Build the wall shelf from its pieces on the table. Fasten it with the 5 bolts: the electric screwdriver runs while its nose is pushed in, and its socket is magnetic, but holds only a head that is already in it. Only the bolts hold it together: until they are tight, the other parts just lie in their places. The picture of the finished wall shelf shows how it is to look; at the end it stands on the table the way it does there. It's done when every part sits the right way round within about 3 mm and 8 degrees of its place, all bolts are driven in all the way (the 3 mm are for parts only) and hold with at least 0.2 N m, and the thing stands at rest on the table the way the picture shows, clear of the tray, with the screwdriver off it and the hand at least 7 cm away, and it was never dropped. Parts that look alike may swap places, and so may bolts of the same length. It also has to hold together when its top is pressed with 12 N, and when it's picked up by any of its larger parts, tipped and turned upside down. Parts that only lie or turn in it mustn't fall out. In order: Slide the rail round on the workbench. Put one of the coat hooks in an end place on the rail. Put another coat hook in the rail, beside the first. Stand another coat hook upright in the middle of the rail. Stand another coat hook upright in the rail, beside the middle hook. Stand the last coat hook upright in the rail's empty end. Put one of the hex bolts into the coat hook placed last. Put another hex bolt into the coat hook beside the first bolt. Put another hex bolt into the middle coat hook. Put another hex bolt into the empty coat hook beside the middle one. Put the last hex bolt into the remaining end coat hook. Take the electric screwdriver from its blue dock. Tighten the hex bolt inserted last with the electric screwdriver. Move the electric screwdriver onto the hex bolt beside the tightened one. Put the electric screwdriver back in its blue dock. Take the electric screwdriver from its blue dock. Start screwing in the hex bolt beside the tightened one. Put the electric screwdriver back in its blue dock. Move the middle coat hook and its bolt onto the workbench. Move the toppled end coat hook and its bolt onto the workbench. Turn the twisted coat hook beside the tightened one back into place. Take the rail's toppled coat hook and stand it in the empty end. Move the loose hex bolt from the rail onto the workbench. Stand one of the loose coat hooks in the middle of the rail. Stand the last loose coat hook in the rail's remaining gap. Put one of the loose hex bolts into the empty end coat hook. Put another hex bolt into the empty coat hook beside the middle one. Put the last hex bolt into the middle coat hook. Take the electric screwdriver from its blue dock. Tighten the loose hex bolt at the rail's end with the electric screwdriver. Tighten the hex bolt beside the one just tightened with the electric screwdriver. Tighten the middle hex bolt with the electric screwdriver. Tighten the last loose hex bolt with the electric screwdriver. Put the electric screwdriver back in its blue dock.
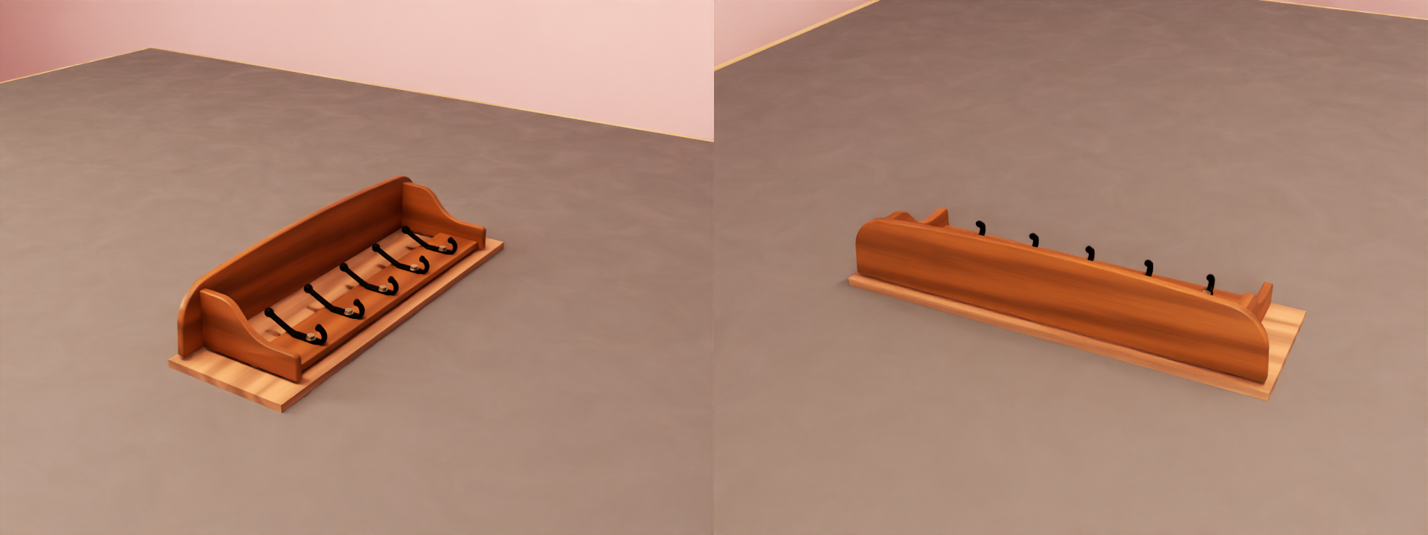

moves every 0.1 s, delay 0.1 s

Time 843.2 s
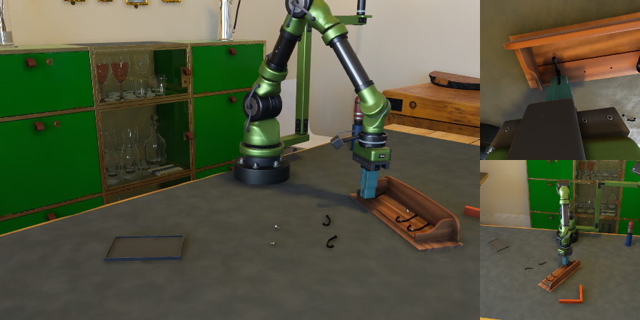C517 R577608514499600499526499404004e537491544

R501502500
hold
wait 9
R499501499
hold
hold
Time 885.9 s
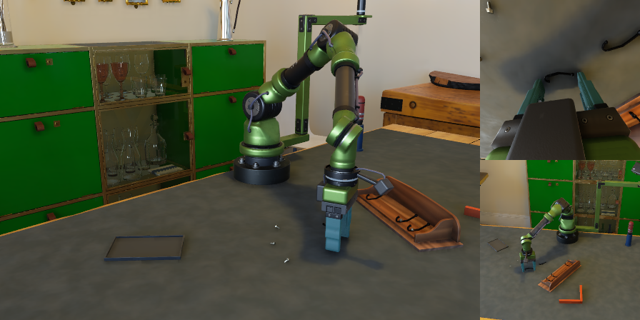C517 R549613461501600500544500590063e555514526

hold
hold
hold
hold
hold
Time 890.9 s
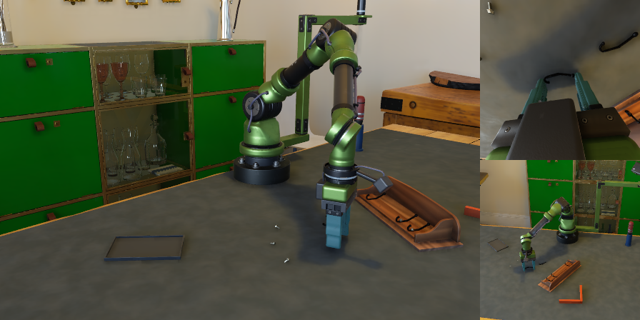C517 R549612462503600502542497591053e554513526

R505490517509489487500
R507492520510487481500
R510493522511484476500
R513494520508484471500
R514496517505485468500
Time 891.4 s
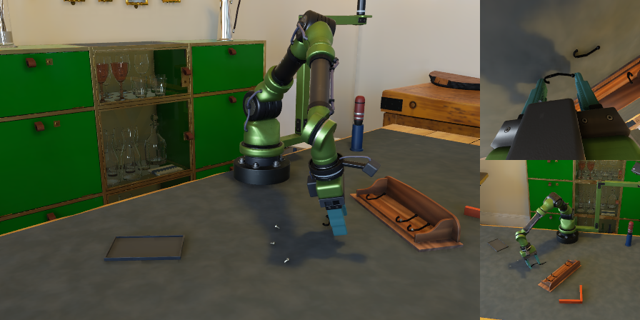C517 R553607472533591524512471595053e541508521

R514496511500487465500
R514496505496490464500
R512498500493493466500
R509500496491496469500
R506502494491499475500
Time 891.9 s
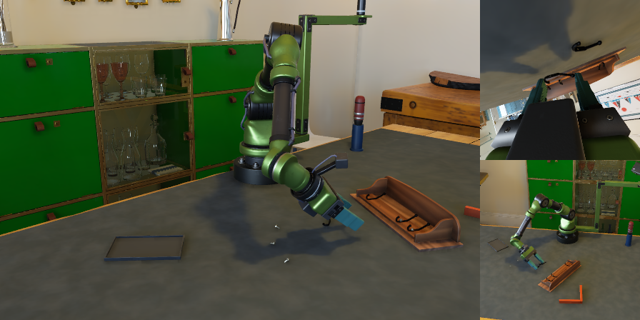C517 R560605476576556532475481595053e522513510

R504504494491500480500
R502505495493501486500
R500505496496501492500
R500505498
R500504500
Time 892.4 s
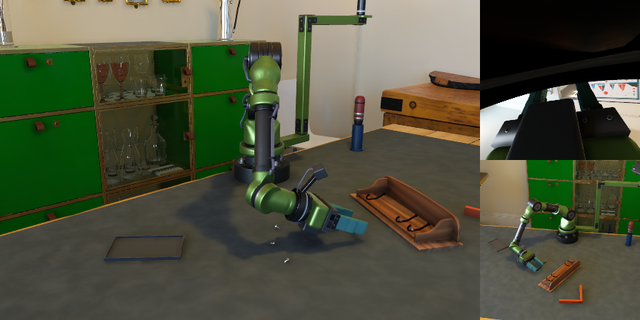C517 R561608473590535526472500596053e511523503

R500503501500500500500
hold
hold
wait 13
R500502500
R500503500500500500515
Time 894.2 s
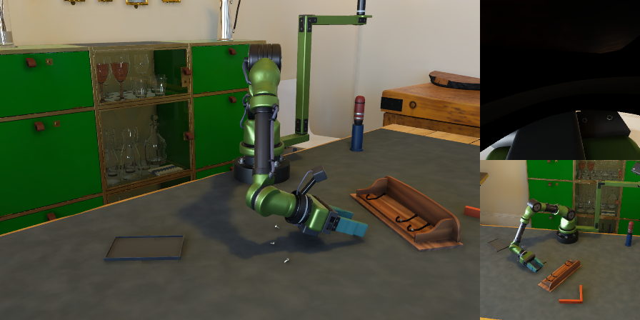C517 R562608473590535526472500596053e511524502

R500502500500500500509
hold
hold
hold
hold
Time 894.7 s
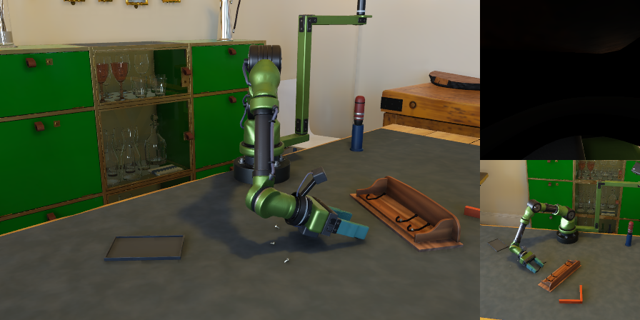C517 R562609473590535526472500596062e511524502

hold
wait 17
R500498500
R500495500
R500491501499499501500
R500489504497496502500
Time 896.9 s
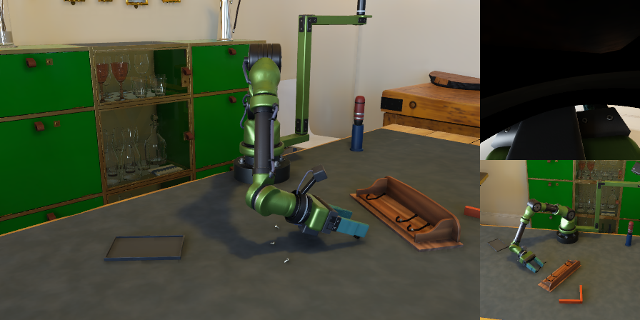C517 R561608473590536526472500596062e511523502

R501489506495493504500
R501490509492489507497
R501492511489484510507
R500494512486479512504
R498498512483476514500
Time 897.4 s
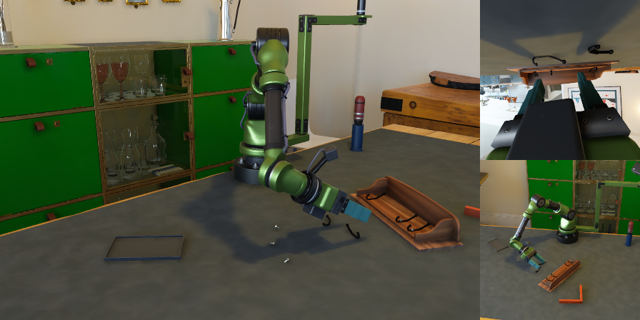C517 R562602478577552537452510587062e515515508

R496501510481474514490
R494502505479472514500
R494502499479472513500
R495502494479472512496
R496502490478472512493
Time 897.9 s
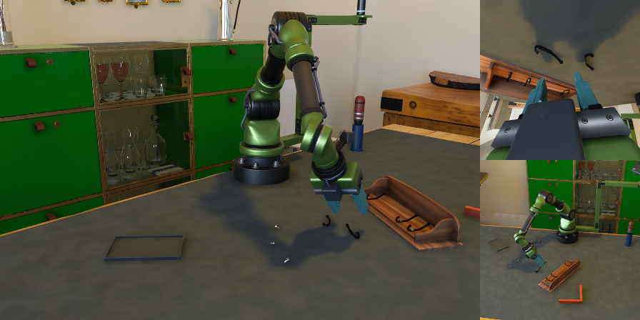C517 R559603481539583541413519545048e525507516

R498501485478472511500
R500502482479472510500
R503504481480474509500
R504505482483478507500
R504506485486482505500
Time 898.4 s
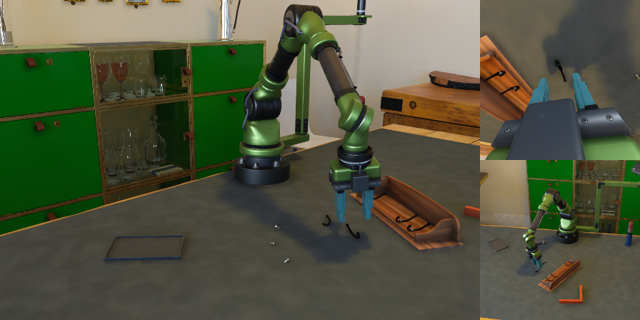C517 R559605472506599514401508488045e534503523

R504508489490487504503
R503508493494492502500
R501507496496496501500
R500506498498498500496
R500504500
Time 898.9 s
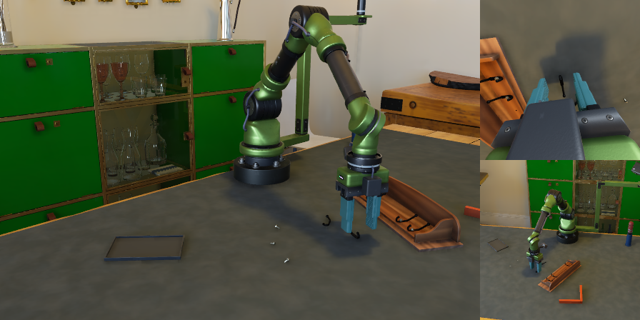C517 R561608467500600500405500469048e537503524

R500502500
R500501500500500500506
R500500500
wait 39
R500501500500500500483
R500504500
R500507500500501500474
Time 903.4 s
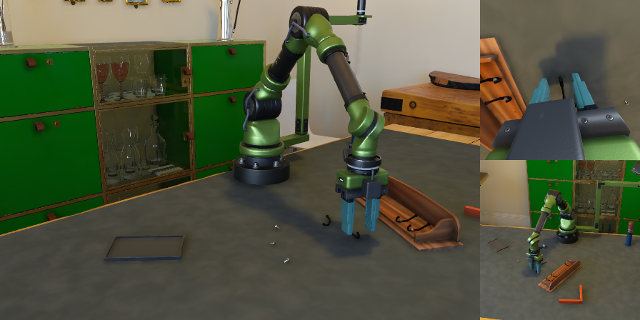C517 R561609467500600500405500469044e537504524

R500508500
R500506500
R500504500
R500503500500500500482
hold
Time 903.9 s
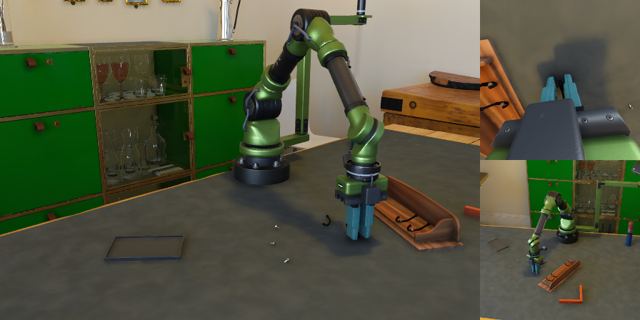C517 R561613467500600500405500470018e538505522

hold
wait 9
R500499500
R500497500
R501494501
R501490502500502500500
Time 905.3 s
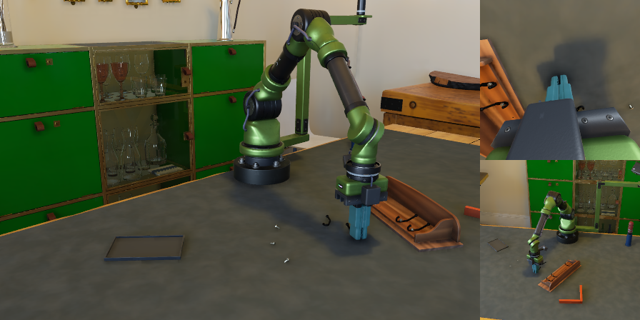C517 R561612467500600500405500470004e538505522

R503486503500506500500
R506482506500512500500
R508480509500518501500
R511480513501524501500
R514482516500530500500
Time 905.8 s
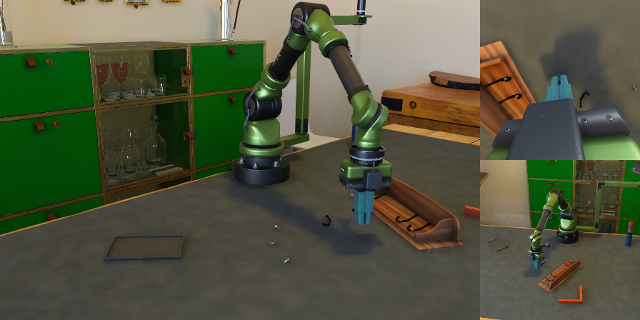C517 R563604470500600500401500487004e539501528

R517487518500535500500
R519491520500538500500
R519494521500539500500
R518497520500539500500
R518501520500539500500
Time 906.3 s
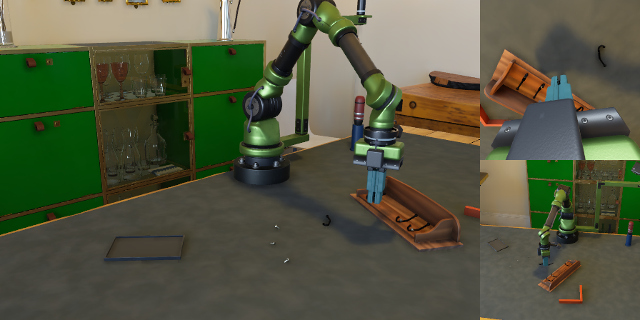C517 R572597480500600500414500552004e544497539

R517505519500536500500
R515510516500531500500
R512514514500525500500
R509516510500518500500
R506516506500512500500
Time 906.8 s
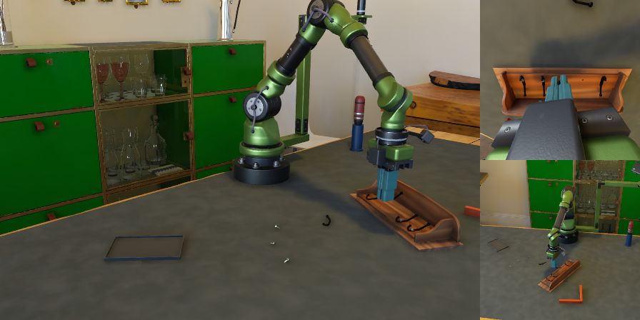C517 R581601490500600500462500592004e551498545

R503514503500507500500
R501511502
R500508501
R500504500
hold
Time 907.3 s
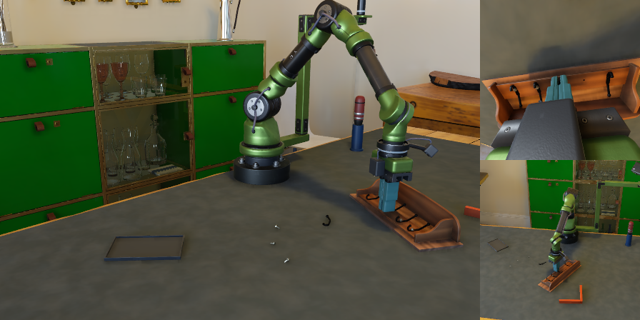C517 R583608492500600500473500596004e555501545

R500500499
hold
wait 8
R500501500
R501503500
R501503500
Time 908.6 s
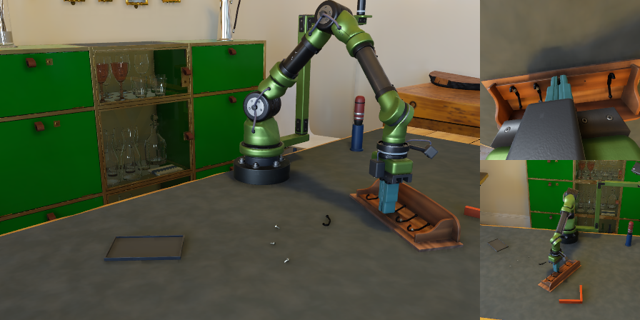C517 R583609492500600500473500596004e555501545

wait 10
R500500500500500500524
hold
hold
hold
hold
hold
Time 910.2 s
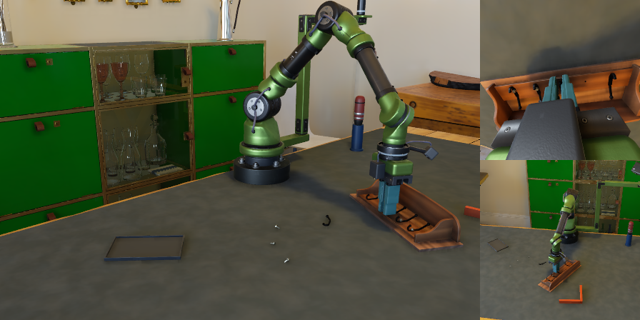C517 R583609492500600500473500596018e556501544

hold
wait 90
R500498500
R500495500
R499491500500501499500
R497489499500502497505
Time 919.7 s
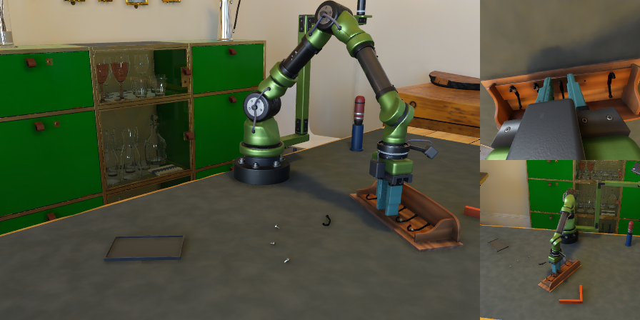C517 R583608492500600500473500596028e555501545

R493489499501503494500
R489489500502504490507
R485491499502505486500
R481494499503507483508
R477498498504509479500
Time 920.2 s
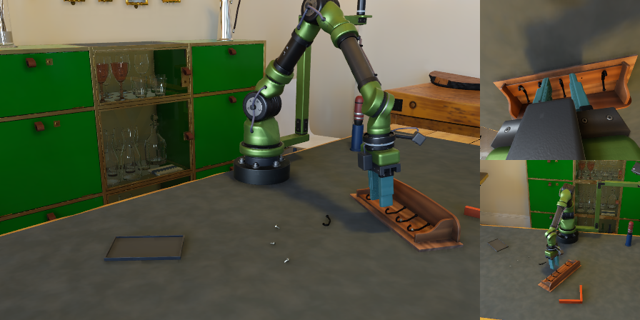C517 R578603491516599502480501598035e545495544

R476501498503510476509
R475501497502510476500
R474501497501510476507
R474501497500511475500
R474501497498511475503
